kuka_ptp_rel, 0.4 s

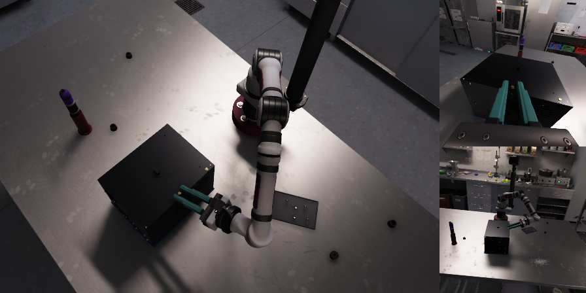R joints -42 59 69 -100 123 -89, 437 119 196, 22 -92 -32, -97 -25 2, 19. Camera 618 413 1078, -35 -33 -88, -73 68 4

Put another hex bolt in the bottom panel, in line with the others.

PTP_REL {A1 -1.25, A2 -1.36, A3 -2.59, A4 -2.74, A5 4.79, A6 -5.78}
